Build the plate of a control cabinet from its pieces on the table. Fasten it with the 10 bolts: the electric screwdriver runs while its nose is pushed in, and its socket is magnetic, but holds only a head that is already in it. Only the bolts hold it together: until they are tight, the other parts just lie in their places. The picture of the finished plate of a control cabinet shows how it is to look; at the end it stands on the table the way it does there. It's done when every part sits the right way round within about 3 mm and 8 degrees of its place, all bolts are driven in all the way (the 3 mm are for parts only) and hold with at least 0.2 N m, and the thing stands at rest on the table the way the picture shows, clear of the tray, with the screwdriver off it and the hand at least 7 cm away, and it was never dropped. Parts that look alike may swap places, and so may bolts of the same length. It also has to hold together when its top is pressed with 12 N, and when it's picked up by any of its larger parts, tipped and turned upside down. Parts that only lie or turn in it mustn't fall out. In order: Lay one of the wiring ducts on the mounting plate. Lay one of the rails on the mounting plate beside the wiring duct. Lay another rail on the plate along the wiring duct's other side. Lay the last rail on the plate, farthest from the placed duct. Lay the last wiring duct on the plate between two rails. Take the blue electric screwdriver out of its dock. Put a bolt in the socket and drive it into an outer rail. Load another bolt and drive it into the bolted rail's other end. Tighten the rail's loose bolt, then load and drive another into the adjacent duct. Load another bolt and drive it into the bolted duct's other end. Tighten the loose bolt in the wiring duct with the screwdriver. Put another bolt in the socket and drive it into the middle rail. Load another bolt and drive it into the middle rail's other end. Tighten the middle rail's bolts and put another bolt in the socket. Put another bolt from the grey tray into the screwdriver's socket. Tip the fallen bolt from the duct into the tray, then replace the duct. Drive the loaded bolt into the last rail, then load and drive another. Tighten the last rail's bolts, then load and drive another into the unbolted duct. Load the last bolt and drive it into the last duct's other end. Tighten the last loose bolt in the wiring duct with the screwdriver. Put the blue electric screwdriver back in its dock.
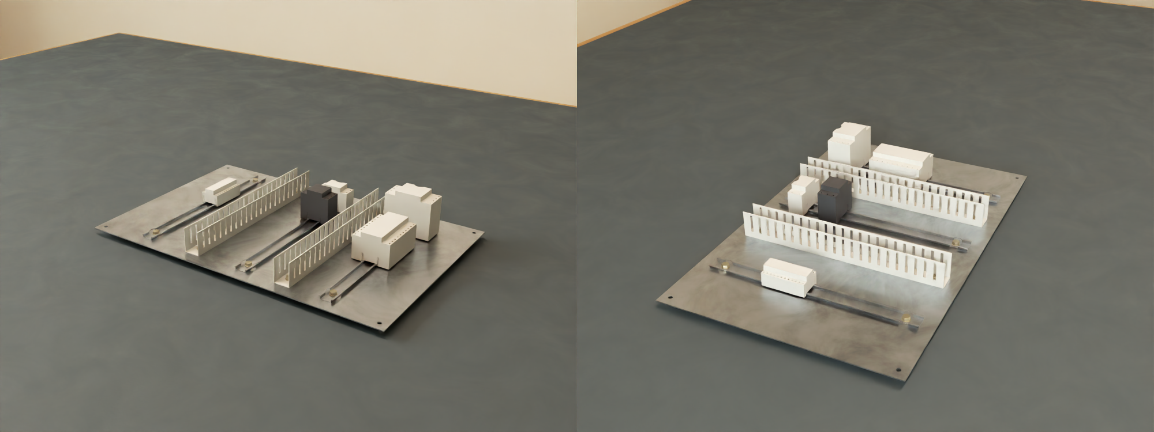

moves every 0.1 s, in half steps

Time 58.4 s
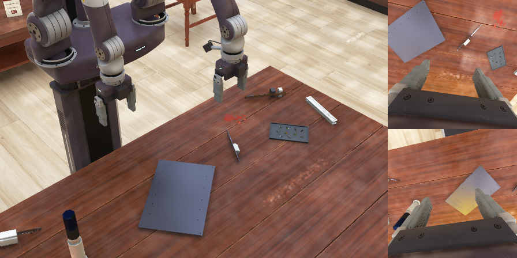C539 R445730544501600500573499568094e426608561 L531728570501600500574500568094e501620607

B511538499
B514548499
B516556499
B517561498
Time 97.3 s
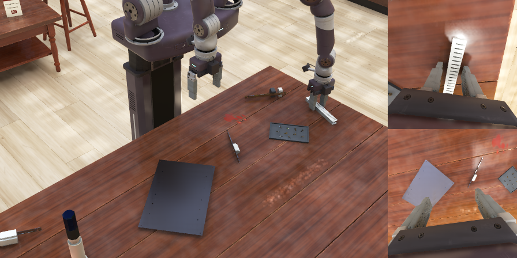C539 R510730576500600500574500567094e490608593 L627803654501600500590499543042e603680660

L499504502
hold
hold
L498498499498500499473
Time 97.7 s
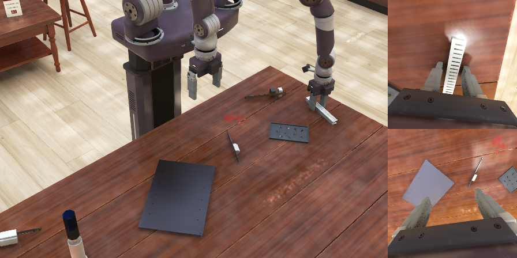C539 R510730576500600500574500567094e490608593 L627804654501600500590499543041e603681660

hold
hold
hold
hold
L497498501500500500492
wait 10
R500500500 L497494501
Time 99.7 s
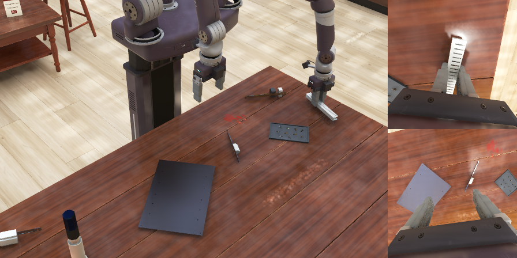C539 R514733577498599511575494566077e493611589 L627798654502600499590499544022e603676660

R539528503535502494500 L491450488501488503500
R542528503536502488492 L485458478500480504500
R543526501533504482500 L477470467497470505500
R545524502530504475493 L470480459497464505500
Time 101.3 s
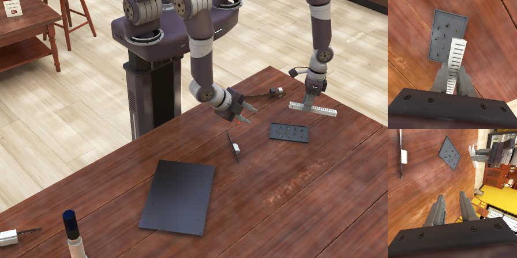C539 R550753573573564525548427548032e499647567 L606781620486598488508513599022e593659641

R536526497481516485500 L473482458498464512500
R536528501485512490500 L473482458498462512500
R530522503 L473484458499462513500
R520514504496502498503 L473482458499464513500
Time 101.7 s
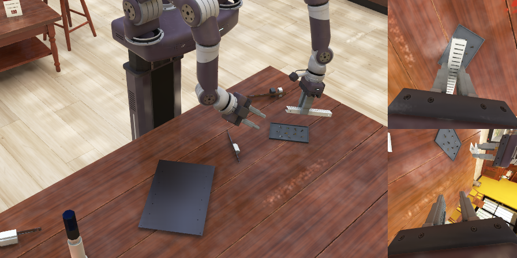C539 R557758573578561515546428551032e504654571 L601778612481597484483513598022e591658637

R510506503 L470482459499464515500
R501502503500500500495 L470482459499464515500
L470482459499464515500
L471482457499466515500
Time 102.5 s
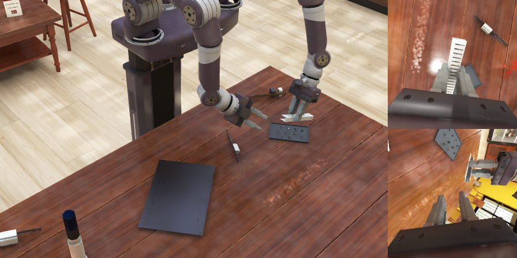C539 R559759573578561515546428551030e505656571 L589771592470591471432501573022e585655630

L470482454501466519500
L471482457501466519500
L471482457500468521500
L471482457502468522500
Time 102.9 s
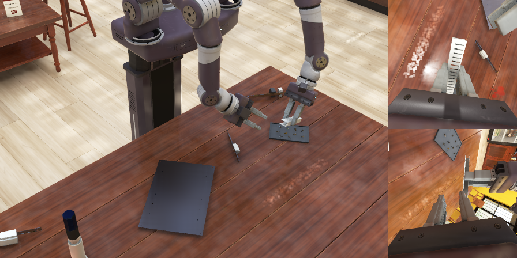C539 R558759573578561515546428551030e505656571 L583768584466587465418491557022e582655626

L469480456502468522500
L472480455502468522500
L470478454503468524500
L470480454503470524500
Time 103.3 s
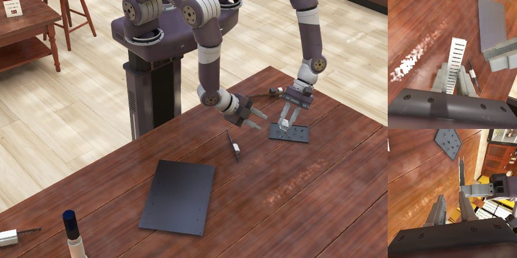C539 R558759573578561515546428551030e505656571 L577763572460581458410473533022e579655623

L470480454503470524500
L471482457503472524500
L474482461503474524500
L477482467502478522500
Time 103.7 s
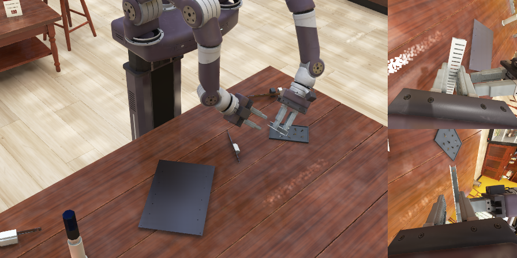C539 R558759573578561515546428551030e505656571 L571760563456575451411456514022e576657620

L483486477503484515500
L489492487501490510500
L494496494
hold
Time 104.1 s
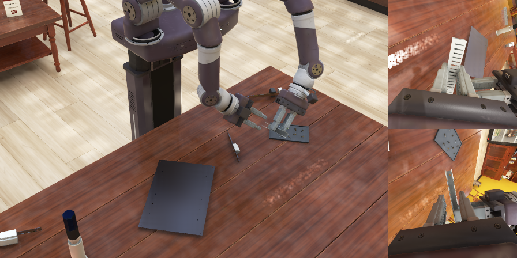C539 R558759573578561515546428551030e505656571 L569759560454573449413451508022e575657619

hold
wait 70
R504502502
R511506504498502499500
R522514505
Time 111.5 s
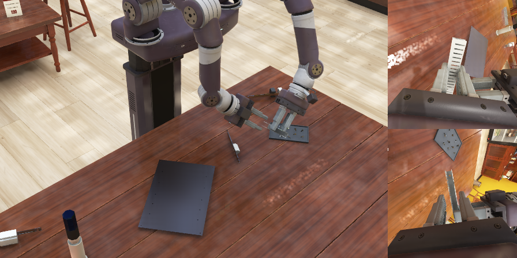C539 R560760573578561515546428551030e506656572 L569759560454573449413451508022e575657619

R532522504
R532524504501500498500
R526518503
R517512502
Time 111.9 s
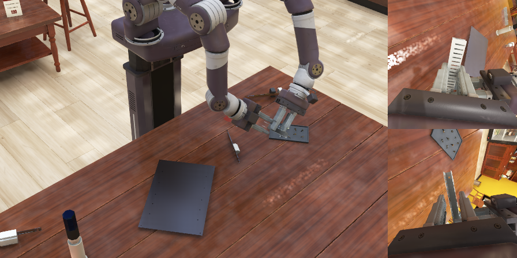C539 R566765573579560515546427551030e510662573 L569759560454573449413451508022e575657619

R508506502
hold
R499498502
R499498502498502499478
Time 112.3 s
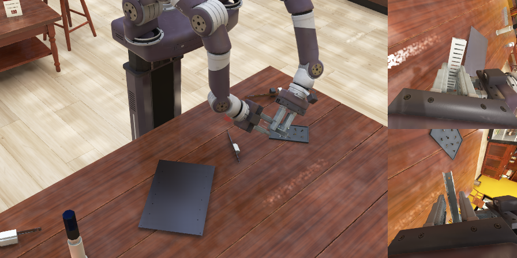C539 R568766574579560514546427551030e511663574 L569759560454573449413451508022e575657619

hold
R499498502500500500500
L499498502500498500500
hold
hold
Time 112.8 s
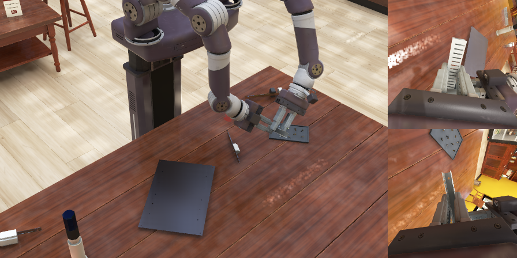C539 R568766574579560514546428551015e511663574 L569759560454573449413451508022e575657619

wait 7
L499498502500500500514
hold
hold
hold
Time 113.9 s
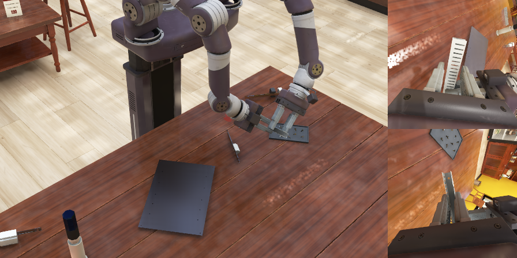C539 R568766574579560514546427551015e511663574 L569759560454573449413451508036e575657619

L500496504
L502490508
R497500501 L508482514
R491500500503496504500 L516470525
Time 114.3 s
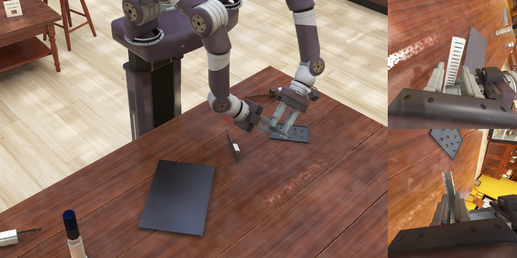C539 R567766574579560514546427551015e511663574 L570757562454573449413451507036e575655620

R480502498506490506500 L524464536502504496500
R468506496510484510500 L530470546508508490500
R454510493514478517500 L530480553512512486500
R442512489514474521500 L530490562517518482500
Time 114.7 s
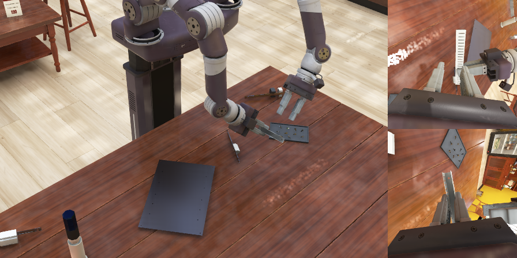C539 R560768572570565529546428551015e508663568 L577751572457579456410457510036e578647625

R437512486513472523500 L527500567520522479500
R435514485512472525500 L530504571520522477500
R435516485510472528500 L530506574518522476500
R433516484507472529500 L530504574518524476500
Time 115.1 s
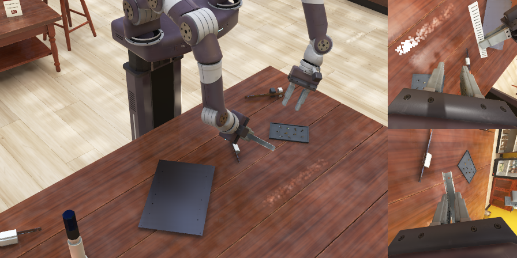C539 R546771569550573546548432555015e504663560 L584752587466590473407470520036e578642629

R430516482504472530500 L533502573518526476500
R428516481499474531500 L534500571516526475500
R428518481494474531500 L532500570513526475500
R427518478493474530500 L533498573513528475500
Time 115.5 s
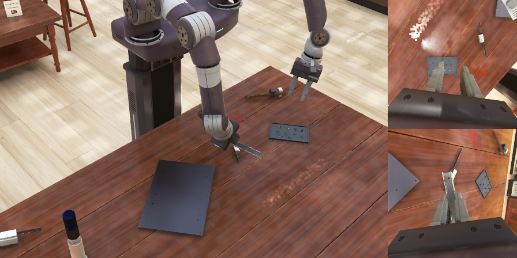C539 R532775564525581553550443565015e502663556 L591752601478597487408484535036e579637632

R426518477491474529500 L534498571513528477500
R424520472486474529500 L534498571511528476500
R423520469483472527500 L532498570510528478500
R423518469479472525500 L530498566507528479500
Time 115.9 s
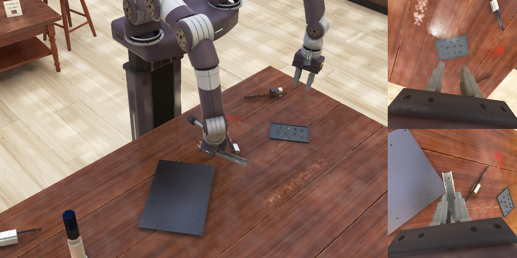C539 R516779558499588547546459578015e501664554 L598752616492600497415495552036e579632637

R425516470476474523500 L526500560505524482500
R423516469475474521500 L520498543505518487500
R423518467473474517500 L511500526504510493500
R419520465472474514500 L503500511502506496500
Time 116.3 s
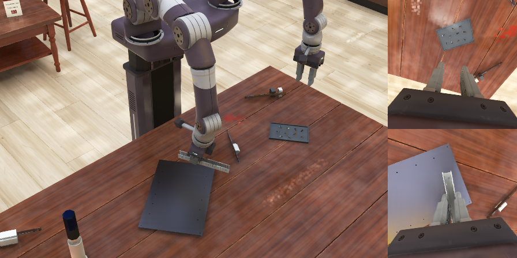C539 R502782552482593532537476590015e500663553 L602752623500600499421500561036e580631641

R420520463470474509500
R423518465472474505500
R434514471476476503500
R454510479481484501500
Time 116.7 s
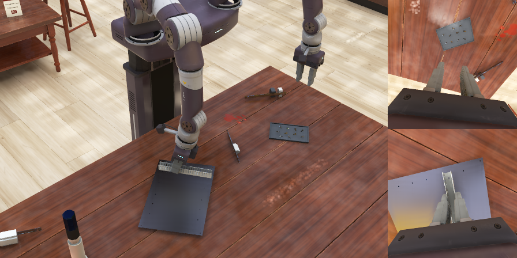C539 R486787545475596510520495598015e494663552 L602752623500600500422501562036e580631641

R474504490488490500500
R489500496
hold
hold
L499498502
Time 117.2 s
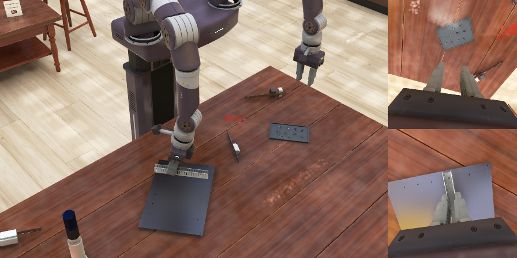C539 R483787543474597504516500599015e491663553 L602752623500600500422501562036e580631641

hold
hold
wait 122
R499504502503500499500
R500514500506498497500
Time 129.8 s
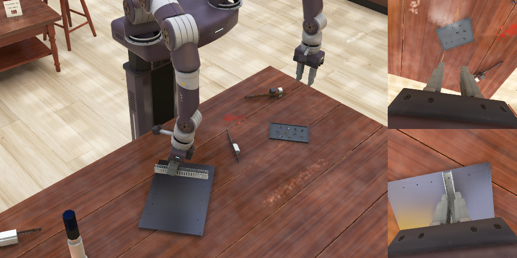C539 R483788543475597505516499599015e491664553 L602752623500600500422501562036e580631641

R498528499506498497500
R497540501505500498500
R497544501
R499540502
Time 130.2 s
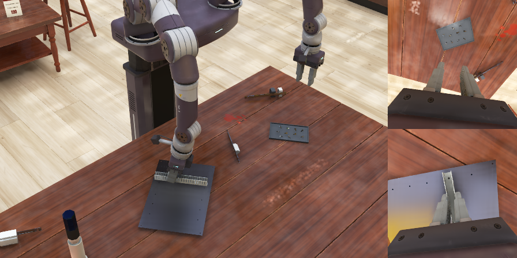C539 R482797543476597509516494599015e491672550 L602752623500600500422501562036e580631641

R499528502
R499518502
R499510502
R501504503
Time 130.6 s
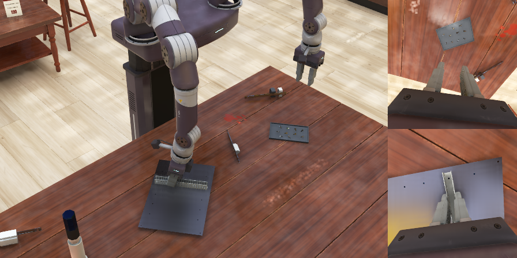C539 R482801543476597509516495599015e491677550 L602752623500600500422501562036e580631641

hold
hold
hold
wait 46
R499500502501500498515
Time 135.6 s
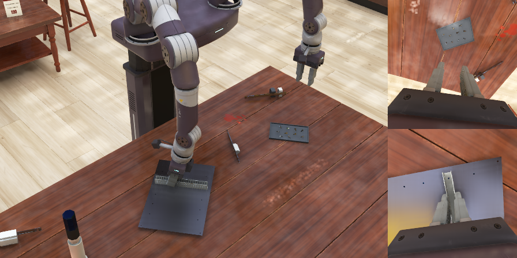C539 R483801543476597509516495599015e491677550 L602752623500600500422501562036e580631641

R499500502501500498508
hold
R497492501
R497480501
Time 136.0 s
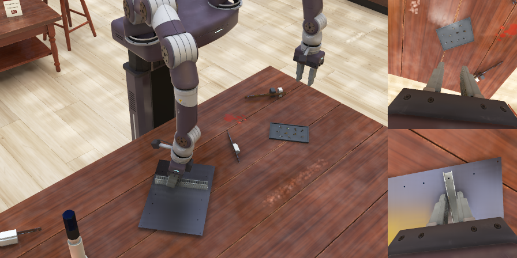C539 R483800543476597509516494599023e491676550 L602752623500600500422501562036e580631641

R500456500
R505430498
R510426499
R510438499
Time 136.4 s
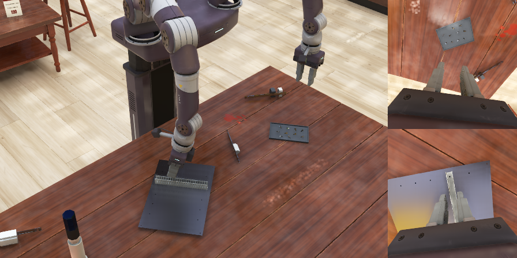C539 R484788542476597509516495599023e491665551 L602752623500600500421500562036e580631641

R505460498
R502482501
hold
hold
hold
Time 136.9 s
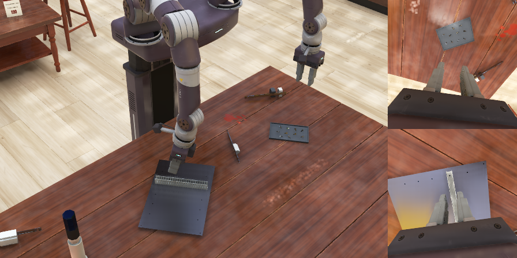C539 R485783542476597509516494599023e491660551 L602752623500600500422501562036e580631641

hold
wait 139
L498502508500502500500
L499510518502506501504
L497524535502512505500
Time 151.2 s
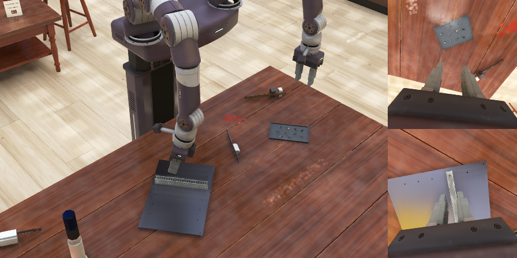C539 R485783542476597509516494599023e491660551 L602754626500600500423499564040e581631641

L494538552501520507500
R499498502 L490548568500528509500
L487552582499532511500
L487554586499532511500
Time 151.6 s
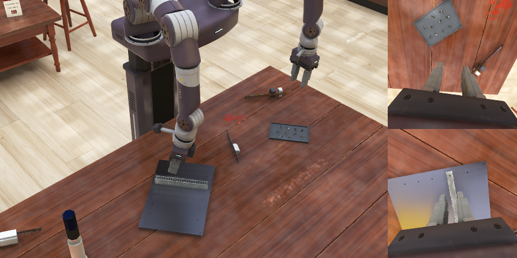C539 R485783542476597509516494599023e491660551 L600764640492600501438495578040e589638647

L485556585499532511505
L485556585496532511500
L491556584494532511500
L491556584492534511500
